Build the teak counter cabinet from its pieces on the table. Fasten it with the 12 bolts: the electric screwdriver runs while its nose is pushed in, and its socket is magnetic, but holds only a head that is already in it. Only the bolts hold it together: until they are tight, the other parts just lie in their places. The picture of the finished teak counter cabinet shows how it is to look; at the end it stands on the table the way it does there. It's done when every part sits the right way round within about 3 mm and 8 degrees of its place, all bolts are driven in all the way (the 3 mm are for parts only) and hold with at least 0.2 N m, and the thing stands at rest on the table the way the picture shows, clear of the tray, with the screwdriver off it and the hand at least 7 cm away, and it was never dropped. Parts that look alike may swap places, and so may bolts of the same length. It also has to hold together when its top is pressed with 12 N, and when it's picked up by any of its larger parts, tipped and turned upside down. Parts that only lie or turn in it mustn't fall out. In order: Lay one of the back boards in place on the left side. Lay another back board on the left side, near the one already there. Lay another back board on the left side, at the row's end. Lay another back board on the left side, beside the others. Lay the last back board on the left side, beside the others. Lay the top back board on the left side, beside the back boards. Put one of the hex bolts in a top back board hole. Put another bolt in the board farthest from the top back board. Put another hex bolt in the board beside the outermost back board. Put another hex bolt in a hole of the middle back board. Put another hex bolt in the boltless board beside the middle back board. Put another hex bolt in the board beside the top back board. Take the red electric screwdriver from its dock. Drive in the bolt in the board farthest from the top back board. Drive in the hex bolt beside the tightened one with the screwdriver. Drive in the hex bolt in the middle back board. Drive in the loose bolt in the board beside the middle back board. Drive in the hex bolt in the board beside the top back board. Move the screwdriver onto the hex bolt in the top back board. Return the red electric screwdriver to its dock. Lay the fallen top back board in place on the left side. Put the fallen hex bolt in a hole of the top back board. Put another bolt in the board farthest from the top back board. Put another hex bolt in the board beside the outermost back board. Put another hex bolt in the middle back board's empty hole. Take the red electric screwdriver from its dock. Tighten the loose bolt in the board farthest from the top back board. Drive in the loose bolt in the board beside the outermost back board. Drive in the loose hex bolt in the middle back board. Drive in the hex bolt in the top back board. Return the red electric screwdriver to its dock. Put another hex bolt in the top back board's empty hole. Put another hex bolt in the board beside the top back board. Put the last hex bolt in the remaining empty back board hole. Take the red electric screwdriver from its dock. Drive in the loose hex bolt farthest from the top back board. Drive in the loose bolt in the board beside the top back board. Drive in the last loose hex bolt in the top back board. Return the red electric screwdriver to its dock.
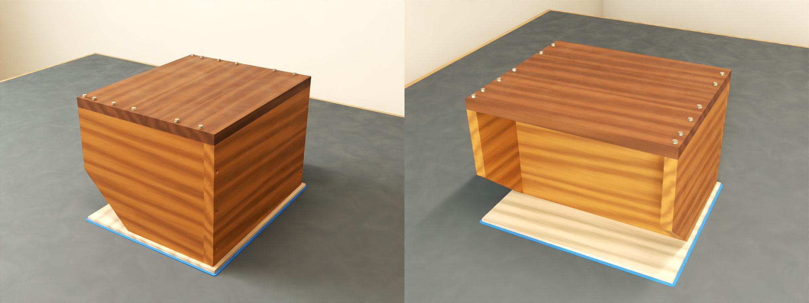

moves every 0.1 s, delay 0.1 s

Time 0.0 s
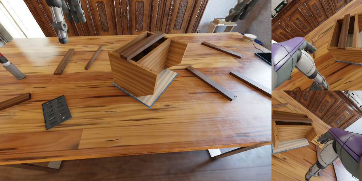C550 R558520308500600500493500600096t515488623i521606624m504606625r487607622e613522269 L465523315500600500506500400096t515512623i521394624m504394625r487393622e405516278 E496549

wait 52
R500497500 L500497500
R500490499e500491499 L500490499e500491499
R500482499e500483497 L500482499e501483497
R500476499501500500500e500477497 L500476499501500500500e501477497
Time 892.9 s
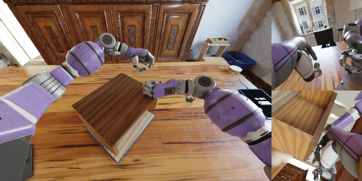C546 R512585340439523576422500438000t518539606i519552608m506544572r490541563e586571252 L516578360550583476415542469002t518466606i518441608m506457574r490460566e425564311 E528546

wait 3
R500501500
R500502500i500501500
R500502500t500499500
Rt500498500i500502500
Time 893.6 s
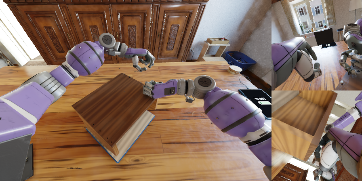C546 R512586340439523576422500438000t518539606i519552608m506544572r490541563e586571252 L516578360550583476415542469002t518466606i518441608m506457574r490460566e425564311 E528546

Rt500495500i499507500m500500501r500500501
Rt500497500m500500502r500500502
Rt500498501
Rt500500501
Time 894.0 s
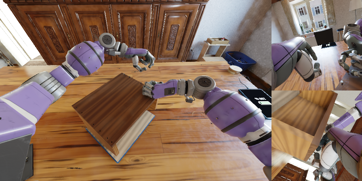C546 R512586340439523576422500438001t518535606i518558608m506544573r490541565e586572252 L516578360550583476415542469002t518466606i518441608m506457574r490460566e425564311 E528546

Rm500500501
hold
R501500499
R502499497
R503499496
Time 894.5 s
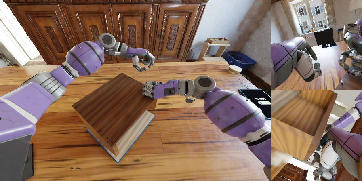C546 R513586340439523576422500438001t518535606i518559608m506544574r490541565e586572252 L516578360550583475415542469002t518466606i518441608m506457574r490460566e425564311 E528546

R504498495
R504497495
R503495496
R502490497
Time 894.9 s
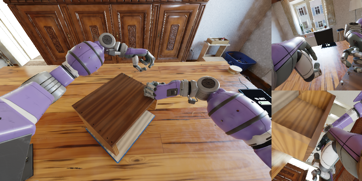C546 R514585338439523576422500438001t518535606i518559608m506544574r490541565e588572250 L516578360550583475415542469002t518466606i518441608m506457574r490460566e425564311 E528546

R501484498
R500479499
R500477500e506487503
R500479500
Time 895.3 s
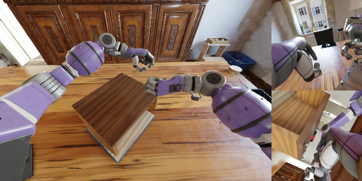C546 R515577337439523576422500438001t518535606i518559608m506544574r490541565e590569250 L516578360550583475415542469002t518466606i518441608m506457574r490460566e425564311 E528546

R500484500
R500490500
hold
hold
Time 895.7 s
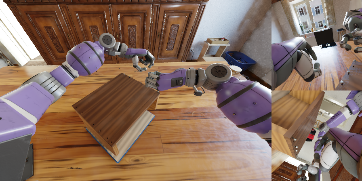C546 R515571337439523576422500438001t518535606i518559608m506544574r490541565e592565251 L516578360550583475415542469002t518466606i518441608m506457574r490460566e425564311 E528546

hold
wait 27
B499501502
B498504507
B497508514
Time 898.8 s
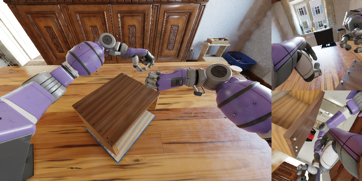C546 R515571337439523576422500438001t518535606i518559608m506544574r490541565e591565251 L516578360550583475415542469002t518466606i518441608m506457574r490460566e425564311 E528546

B496512521
B494516527
B493519532
B491522537
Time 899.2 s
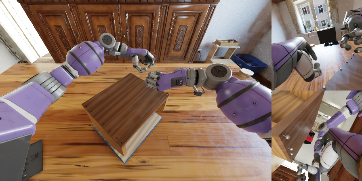C546 R515571337439523576422500437001t518535606i518559608m506544574r490541565e591565251 L516578360550583476415542469002t518466606i518441608m506457574r490460566e425564311 E528546

B490525543
B489527548
B488529552
B487532556
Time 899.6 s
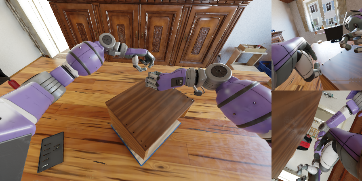C546 R515571337439523576422500437001t518535606i518559608m506544574r490541565e592565251 L516578360550583476415542469002t518466606i518441608m506457574r490460566e425564311 E528546

B486534558
B485535561
B484536563
B484536564
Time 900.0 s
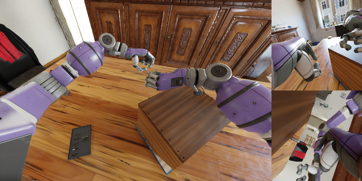C546 R515571337439523576422500437001t518535606i518559608m506544574r490541565e592565251 L516578360550583475415542469002t518466606i518441608m506457574r490460566e425564310 E528546

B484538566
B484538566
B484538566
B484537565
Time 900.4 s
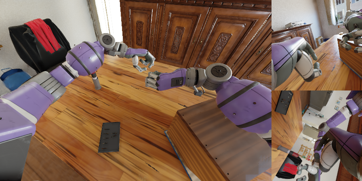C546 R515571337439523576422500437001t518535606i518559608m506544574r490541565e592565251 L516578360550583476415542469002t518466606i518441608m506457574r490460566e425564310 E528546

B485535562
B485534561
B486533558
B487531554
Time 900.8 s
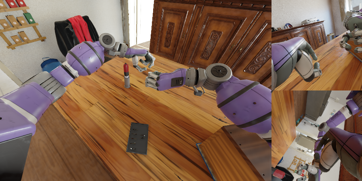C546 R515571337439523576422500437001t518535606i518559608m506544574r490541565e592565251 L516578360550583476415542469002t518466606i518441608m506457574r490460566e425564311 E528546

B488529550
B489526546
B490524542
B492521537
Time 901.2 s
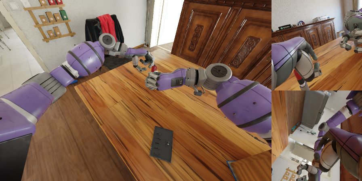C546 R515571337439523576422500438001t518535606i518559608m506544574r490541565e592565251 L516578360550583475415542469002t518466606i518441608m506457574r490460566e425564311 E528546

B494517530
B495514525
B496511519
B497508513
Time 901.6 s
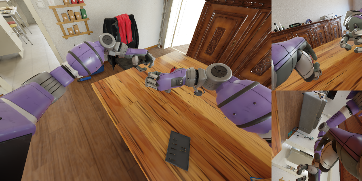C546 R515571337439523576422500438001t518535606i518559608m506544574r490541565e592565251 L516578360550583475415542469002t518466606i518441608m506457574r490460566e426564311 E528546

B498504506
hold
hold
hold
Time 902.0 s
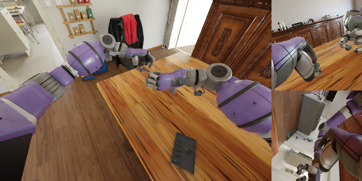C546 R515571337439523576422500438001t518535606i518559608m506544574r490541565e592565251 L516578360550583475415542469002t518466606i518441608m506457574r490460566e426564311 E528546

hold
hold
hold
hold
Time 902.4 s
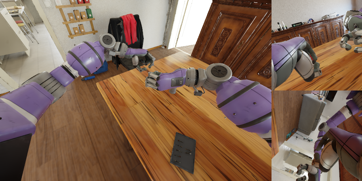C546 R515571337439523576422500438001t518535606i518559608m506544574r490541565e592565251 L516578360550583475415542469002t518466606i518441608m506457574r490460566e425564311 E528546

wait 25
R502503498499499498500
R504507496496498496500
R509514491492497492500
R513522486489495486500
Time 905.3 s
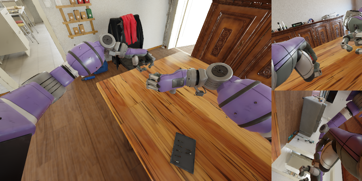C546 R517575335439532573424501435001t518535606i518559608m506544574r490541565e593563251 L516578360550583475415542469002t518466606i518441608m506457574r490460566e425564311 E528546

R516528483487493483500
R517528483485493483500e504481506
R518529482484493483500
R518530481484492482500
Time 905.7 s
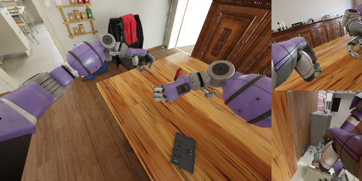C546 R523586328443557559431505428001t518535606i518559608m506544574r490541565e595558252 L516578360550583476415542469002t518466606i518441608m506457574r490460566e425564311 E528546

R517532481484492481500
R516532481484492480500e491487514
R516532481484492481500
R517532481484492481500
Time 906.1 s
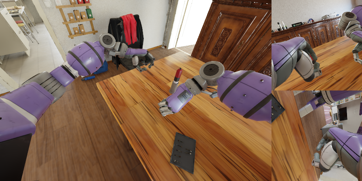C546 R531602318457583536441505419001t518535606i518559608m506544574r490541565e593553256 L516578360550583476415542469002t518466606i518441608m506457574r490460566e425564311 E528546

R517533481484492481500
R517532482484492481500
R516532482484492481500e477501517
R515532483485493482500
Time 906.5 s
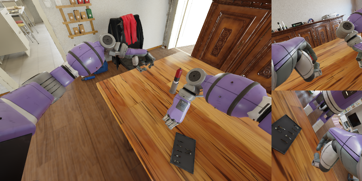C546 R541619308483598507454498411001t518535606i518559608m506544574r490541565e583552264 L516578360550583476415542469002t518466606i518441608m506457574r490460566e425564311 E528546

R514531484486493483500
R514532483485493482500
R512527485488494484500
R508520489491495489500
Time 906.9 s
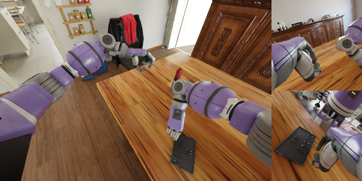C546 R547630301506599487461491409001t518535606i518559608m506544574r490541565e574556268 L516578360550583476415542469002t518466606i518441608m506457574r490460566e425564311 E528546

R504511494495497494500
R501505497498499497500
hold
hold
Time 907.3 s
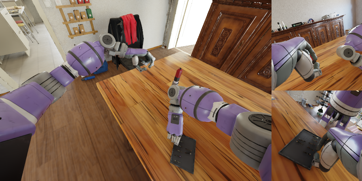C546 R550635298515597481463488408001t518535606i518559608m506544574r490541565e567560270 L516578360550583476415542469002t518466606i518441608m506457574r490460566e425564311 E528546

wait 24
R501500500
R503502499
R506505498
R510508496
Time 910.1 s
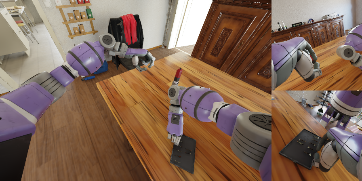C546 R550635298515597482463488408001t518535606i518559608m506544574r490541565e567560270 L516578360550583476415542469002t518466606i518441608m506457574r490460566e425564311 E528546

R512510496
R509509497
R505507498
R502506499
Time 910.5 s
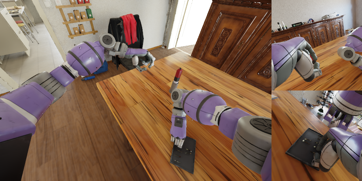C546 R554639296514597481463488408001t518535606i518559608m506544574r490541565e568562268 L516578360550583476415542469002t518466606i518441608m506457574r490460566e425564311 E528546

R500506499
R499505499
R500506499
hold
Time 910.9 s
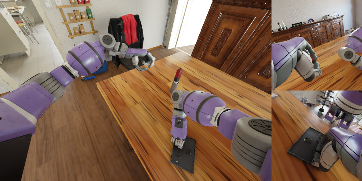C546 R555640297515597482463489408001t518535606i518559608m506544574r490541565e568563268 L516578360550583476415542469002t518466606i518441608m506457574r490460566e426564311 E528546

Rt499498501
hold
hold
Rt498497502
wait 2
R500504498t498496502
hold
